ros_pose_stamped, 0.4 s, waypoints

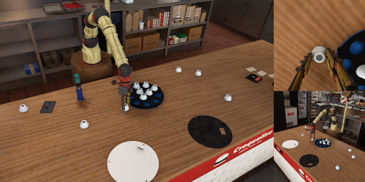R 705 9 48, 0 0 -100, -68 74 0, 44. Base. Camera 1670 -444 988, -69 39 -61, 47 88 3
pose: {position: {x: 0.7055, y: 0.0089, z: 0.0484}, orientation: {x: -0.363, y: 0.932, z: 0.000, w: 0.001}}
gripper: {position: 0.0439}
base: {forward: 0.0000, left: 0.0000, turn_left: 0.000}

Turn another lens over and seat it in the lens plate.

pose: {position: {x: 0.6873, y: 0.0752, z: 0.0758}, orientation: {x: -0.217, y: 0.976, z: -0.002, w: 0.001}}
gripper: {position: 0.0218}
